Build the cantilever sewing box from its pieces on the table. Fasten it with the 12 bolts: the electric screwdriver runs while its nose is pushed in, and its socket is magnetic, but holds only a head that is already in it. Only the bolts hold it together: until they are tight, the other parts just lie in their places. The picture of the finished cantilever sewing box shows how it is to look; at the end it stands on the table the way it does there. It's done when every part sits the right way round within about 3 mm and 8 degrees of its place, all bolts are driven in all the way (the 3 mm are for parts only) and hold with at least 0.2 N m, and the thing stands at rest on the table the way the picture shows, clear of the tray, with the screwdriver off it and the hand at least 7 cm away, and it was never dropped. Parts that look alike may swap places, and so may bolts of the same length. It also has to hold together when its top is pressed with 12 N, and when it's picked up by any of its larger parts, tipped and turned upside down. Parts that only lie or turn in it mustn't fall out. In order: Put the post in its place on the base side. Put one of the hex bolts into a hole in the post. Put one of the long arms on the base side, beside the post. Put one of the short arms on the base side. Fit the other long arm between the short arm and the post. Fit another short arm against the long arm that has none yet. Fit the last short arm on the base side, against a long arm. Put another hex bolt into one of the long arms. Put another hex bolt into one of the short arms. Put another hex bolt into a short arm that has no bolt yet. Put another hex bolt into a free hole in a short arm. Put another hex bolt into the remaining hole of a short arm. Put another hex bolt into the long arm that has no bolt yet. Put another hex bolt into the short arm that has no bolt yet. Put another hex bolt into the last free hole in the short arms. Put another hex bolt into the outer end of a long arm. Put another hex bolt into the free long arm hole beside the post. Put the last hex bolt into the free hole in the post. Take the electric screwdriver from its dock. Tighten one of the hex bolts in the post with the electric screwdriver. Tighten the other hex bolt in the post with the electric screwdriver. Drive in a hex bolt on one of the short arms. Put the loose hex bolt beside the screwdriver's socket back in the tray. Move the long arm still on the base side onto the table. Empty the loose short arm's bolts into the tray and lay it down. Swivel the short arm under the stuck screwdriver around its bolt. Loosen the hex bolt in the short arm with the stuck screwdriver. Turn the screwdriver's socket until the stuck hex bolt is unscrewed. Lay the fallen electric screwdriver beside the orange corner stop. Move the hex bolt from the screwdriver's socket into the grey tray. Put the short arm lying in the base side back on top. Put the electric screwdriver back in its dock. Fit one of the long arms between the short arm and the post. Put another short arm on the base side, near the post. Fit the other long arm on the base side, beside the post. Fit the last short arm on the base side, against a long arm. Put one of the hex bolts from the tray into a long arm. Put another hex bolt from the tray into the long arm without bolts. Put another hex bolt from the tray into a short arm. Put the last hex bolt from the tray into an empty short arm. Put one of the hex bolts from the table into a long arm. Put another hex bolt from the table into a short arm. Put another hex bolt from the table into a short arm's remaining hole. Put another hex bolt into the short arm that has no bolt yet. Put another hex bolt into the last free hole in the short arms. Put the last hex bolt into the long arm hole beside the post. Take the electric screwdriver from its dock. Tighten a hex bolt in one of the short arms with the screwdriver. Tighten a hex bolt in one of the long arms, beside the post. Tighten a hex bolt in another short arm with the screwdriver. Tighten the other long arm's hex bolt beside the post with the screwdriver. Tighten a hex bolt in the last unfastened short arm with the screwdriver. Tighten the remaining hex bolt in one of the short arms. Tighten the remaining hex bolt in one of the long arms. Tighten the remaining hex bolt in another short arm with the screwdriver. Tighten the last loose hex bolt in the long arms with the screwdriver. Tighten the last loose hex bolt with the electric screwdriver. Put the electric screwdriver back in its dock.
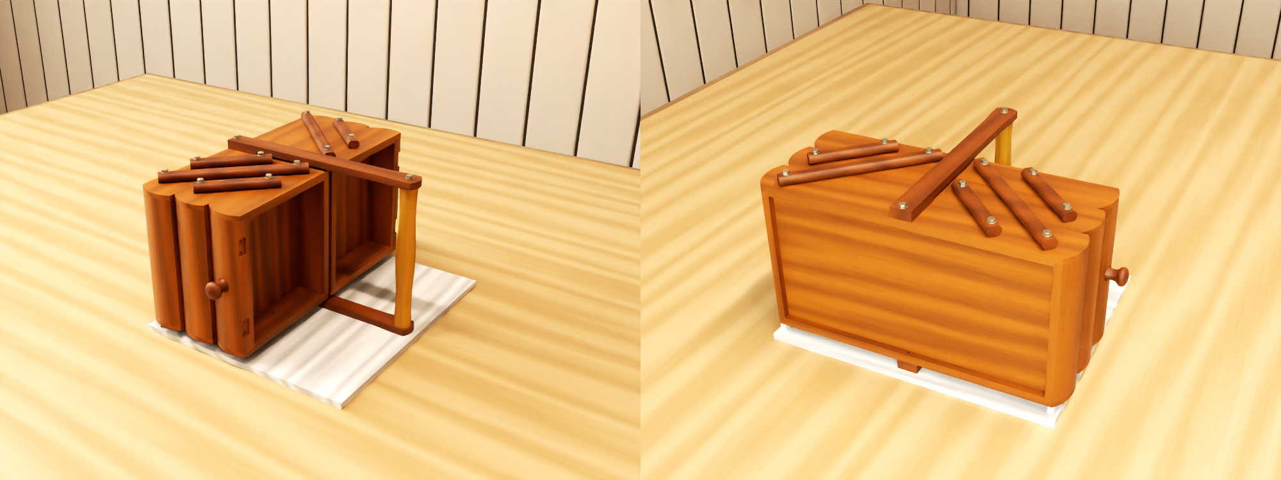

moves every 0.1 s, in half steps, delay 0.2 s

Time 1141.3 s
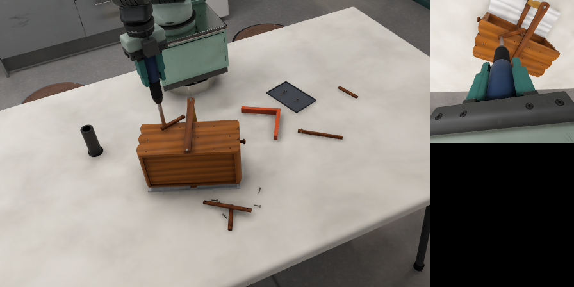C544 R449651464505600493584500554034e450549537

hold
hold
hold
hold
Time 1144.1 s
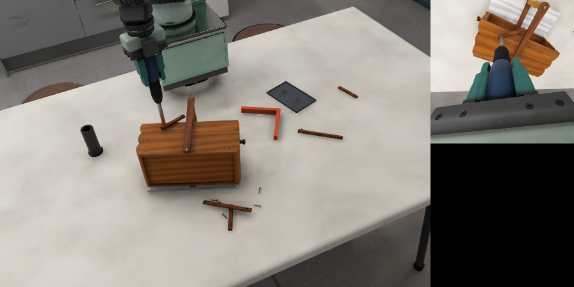C544 R449650464505600493584499553034e450549537

hold
hold
hold
hold
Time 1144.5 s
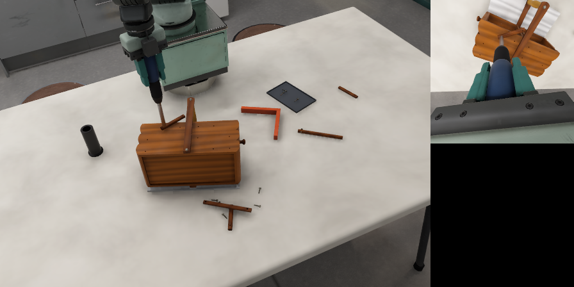C544 R449650464505600493585500553034e450549538

hold
hold
hold
hold
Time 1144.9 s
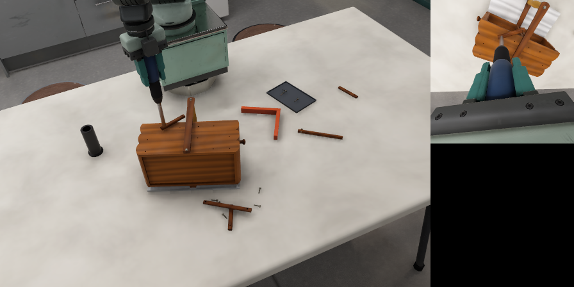C544 R449650464505600493585500553034e450549537

hold
hold
hold
hold
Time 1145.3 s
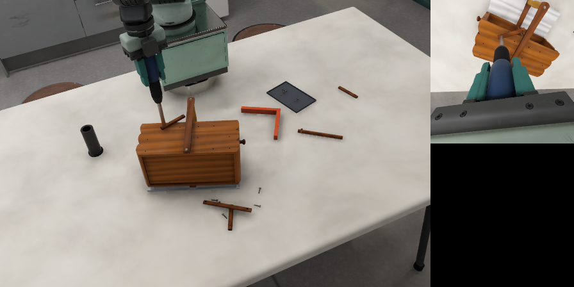C544 R449650464505600493585500553034e450549538

hold
hold
hold
hold
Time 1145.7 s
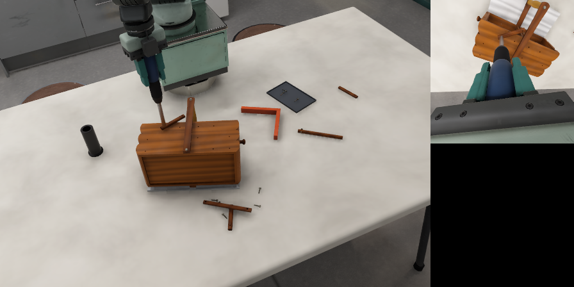C544 R449650464505600493584500553034e450549538

hold
hold
hold
hold
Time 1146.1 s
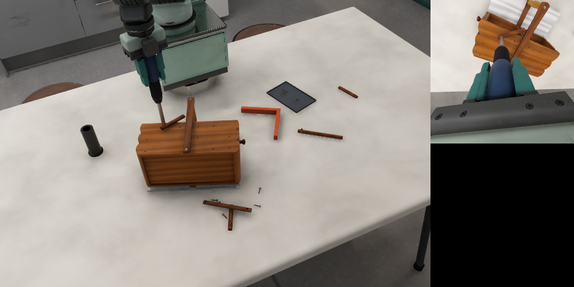C544 R449650464504600493584500554034e450549538

hold
hold
hold
hold
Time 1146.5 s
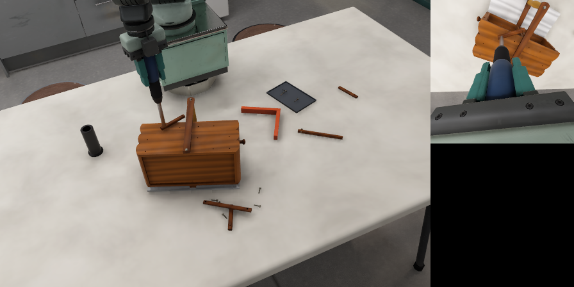C544 R449650464504600493585500553034e450549538

hold
hold
hold
hold
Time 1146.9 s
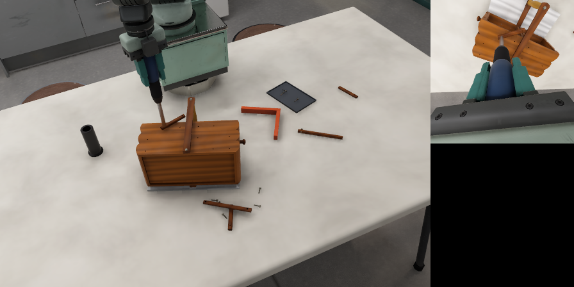C544 R449650464505600493584500554034e450549538

hold
hold
hold
hold
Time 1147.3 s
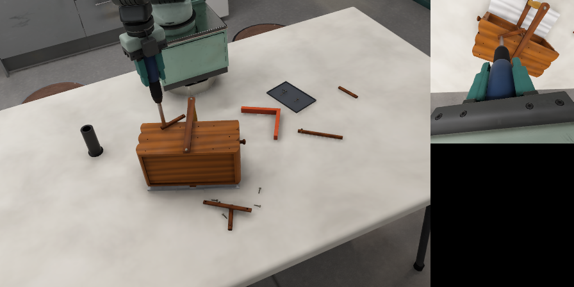C544 R449650464505600493584500554034e450549537

hold
hold
hold
R501492501
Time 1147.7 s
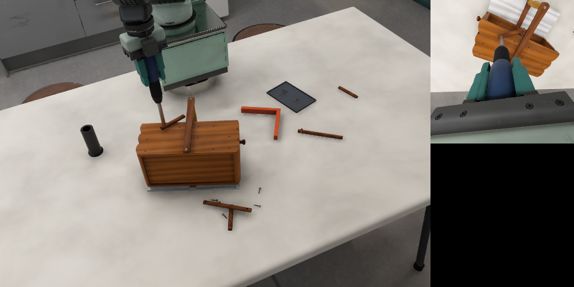C544 R449650464505600493584500553034e450549538

hold
hold
hold
hold
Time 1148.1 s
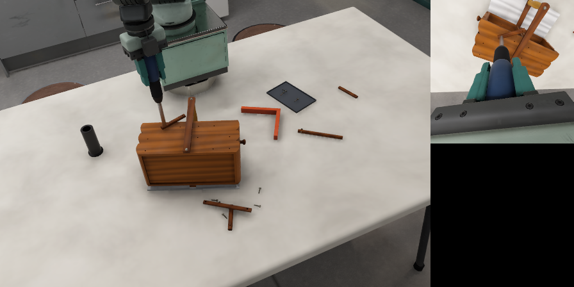C544 R450650464505600493584500554034e450549538

hold
hold
hold
hold
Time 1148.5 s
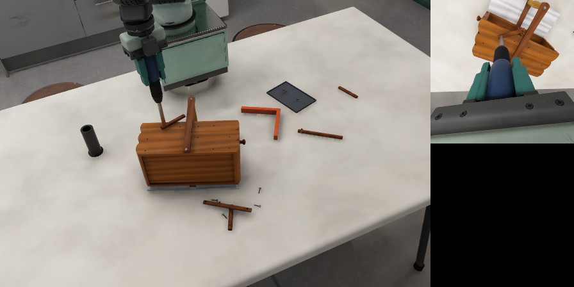C544 R449650464505600493585500553034e450549538

hold
hold
R500494500
hold
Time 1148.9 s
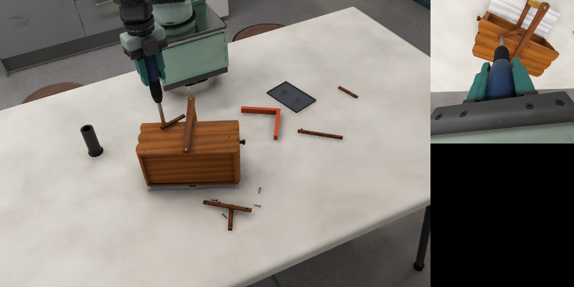C544 R449650464505600493585500553034e450549538

hold
hold
hold
hold
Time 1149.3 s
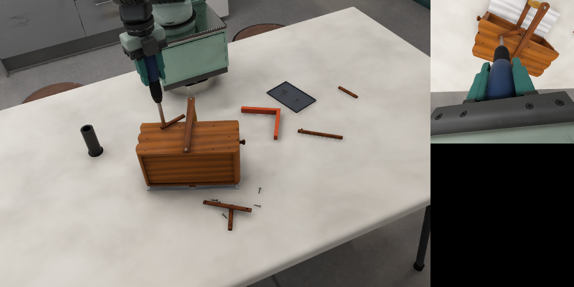C544 R449650464505600493584500553034e450549538

hold
hold
hold
hold
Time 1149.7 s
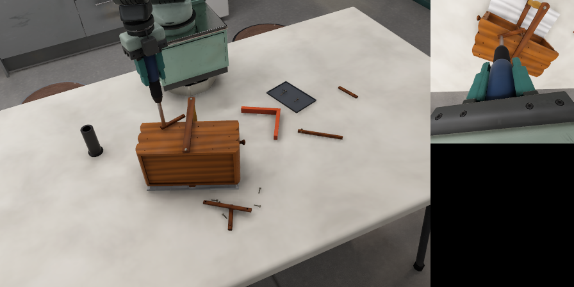C544 R449650464505600493585500553034e450549538

hold
hold
hold
hold
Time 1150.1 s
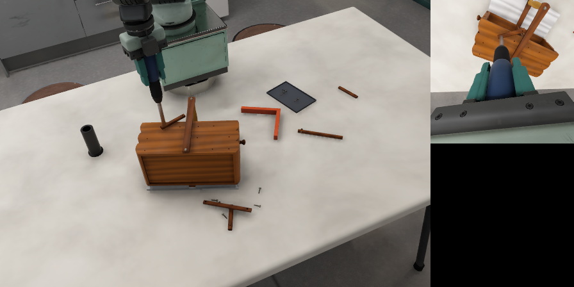C544 R449650464505600493584500554034e450549538

hold
hold
hold
hold
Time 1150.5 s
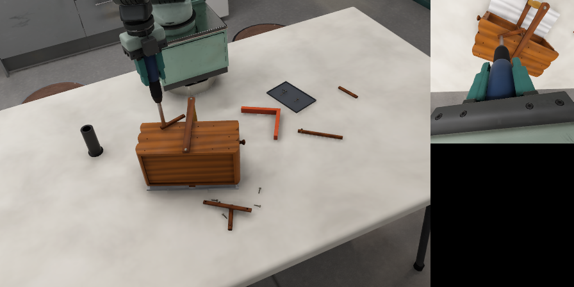C544 R449650464505600493585500553034e450549538

hold
hold
hold
hold
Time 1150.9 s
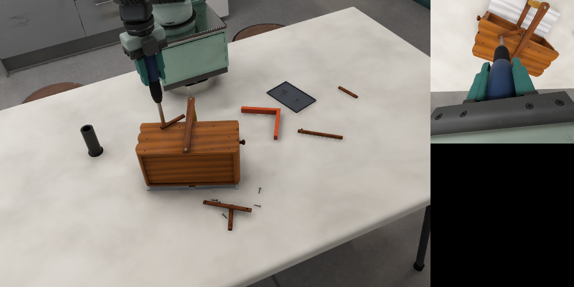C544 R449650464504600492584500553034e450549538

hold
hold
hold
hold
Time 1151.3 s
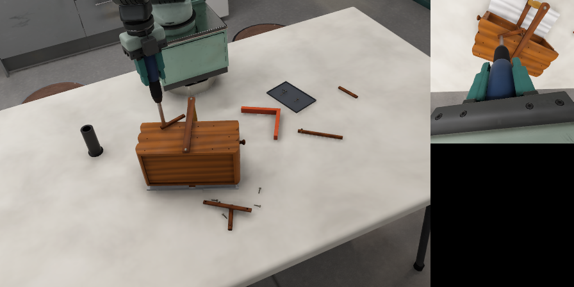C544 R449650464505600493584500554034e450549538

hold
hold
hold
hold
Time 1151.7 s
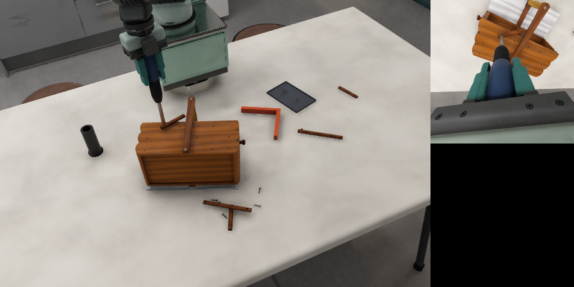C544 R449650464505600493585500553034e450549538

hold
hold
hold
hold
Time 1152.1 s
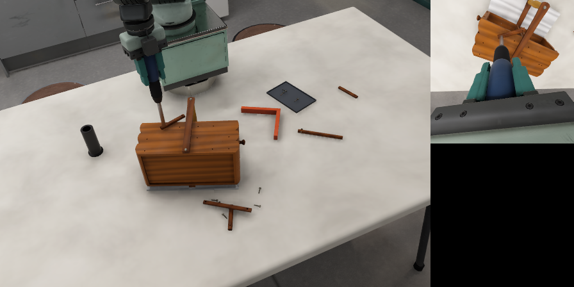C544 R449650464505600493584500553034e450549538

hold
hold
hold
hold
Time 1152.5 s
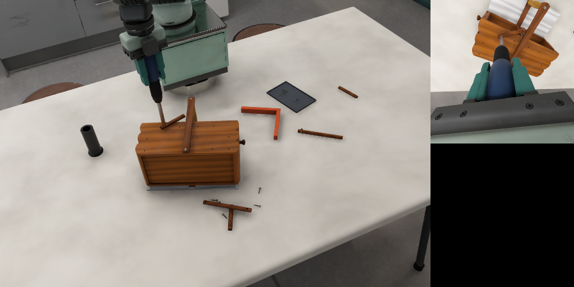C544 R449650464505600493584500553034e450549538

hold
R501494499
hold
R500494500
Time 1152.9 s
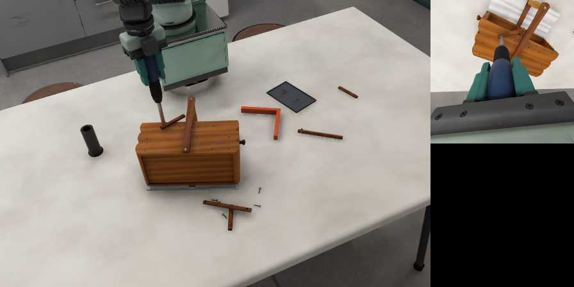C544 R449650464505600493584500554034e450549538

hold
R500494500
hold
hold
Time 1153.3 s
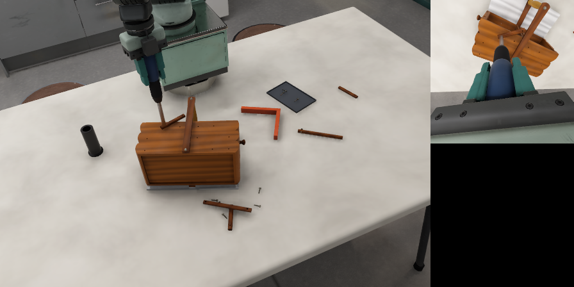C544 R449650464505600493584500554034e450549538

hold
hold
hold
hold
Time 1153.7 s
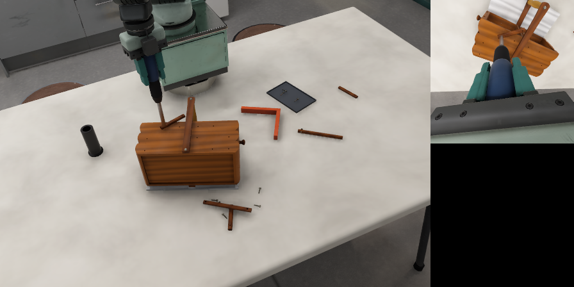C544 R449650464505600493585500553034e450549538

hold
hold
hold
hold
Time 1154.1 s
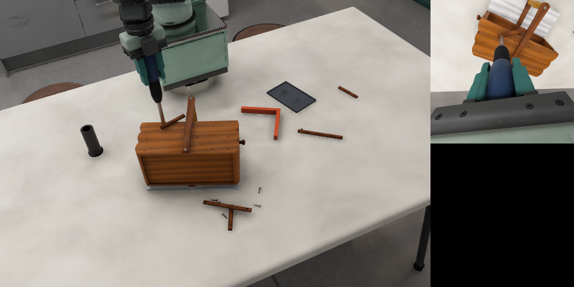C544 R449650464505600493585500553034e450549538

hold
hold
hold
hold
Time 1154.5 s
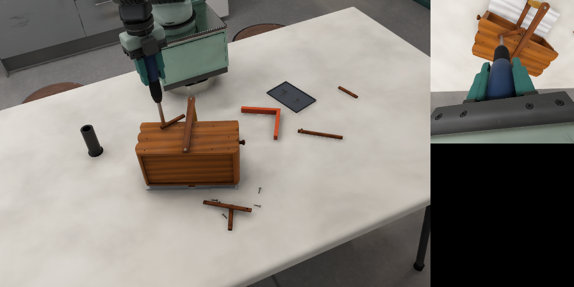C544 R449650464505600493585500553034e450549538

hold
hold
hold
hold
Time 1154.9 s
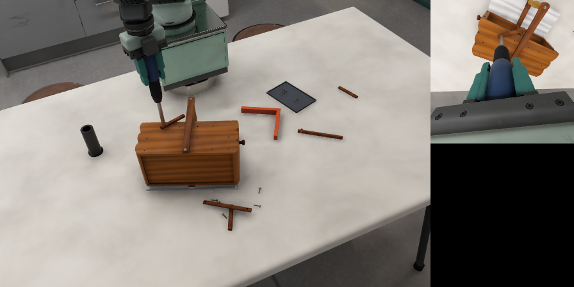C544 R449650464505600493585500553034e450549538

hold
hold
hold
hold
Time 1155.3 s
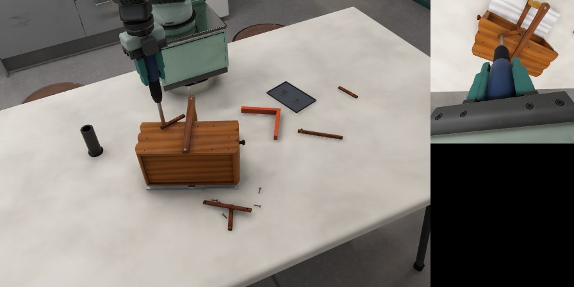C544 R449650464505600493584500554034e450549538

hold
hold
R500494500
hold
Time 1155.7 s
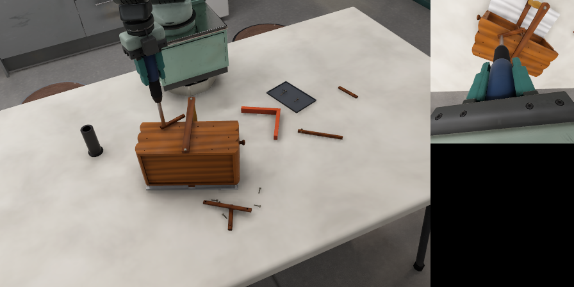C544 R449650464505600493585500553034e450549538

hold
hold
hold
hold
